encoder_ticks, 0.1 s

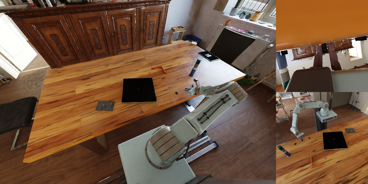R joints 83 74 23 73 31 56 37, 417 -537 18, 78 23 -58, -29 96 0, 16. Torso joints 523. Base. Camera 11 155 746, 59 -25 -77, -39 -92 0
2992,2886,2315,2879,2405,2680,2470,16,523,0,0,2048

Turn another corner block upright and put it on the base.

2991,2886,2315,2879,2405,2681,2470,0,523,0,0,2048
